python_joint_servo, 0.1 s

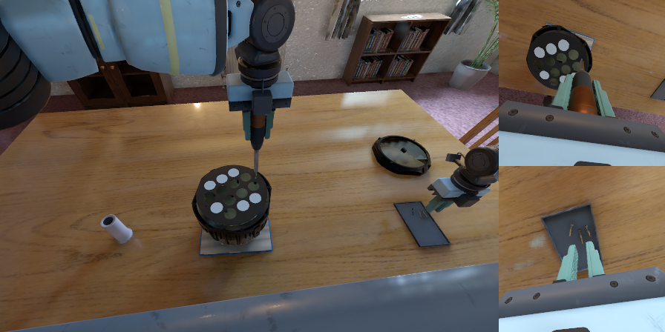R joints 43 73 -39 78 77 -75 3, 400 -602 66, -1 0 -100, -8 -100 1, 16. L joints 128 -3 -103 69 114 -84 68, 491 -69 336, 1 0 -100, 0 -100 0, 31. Torso joints 473. Base. Camera 145 -10 630, 65 -8 -75, -12 -99 0
right.servo_j([0.748, 1.278, -0.683, 1.360, 1.349, -1.309, 0.053])
right.gripper.move(0.016)
left.servo_j([2.227, -0.049, -1.803, 1.206, 1.981, -1.473, 1.190])
left.gripper.move(0.031)
torso.move(0.473)
base.move(0.000, 0.000, 0.000)

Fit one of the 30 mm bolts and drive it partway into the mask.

left.servo_j([2.223, -0.048, -1.805, 1.205, 1.978, -1.471, 1.188])
left.gripper.move(0.001)
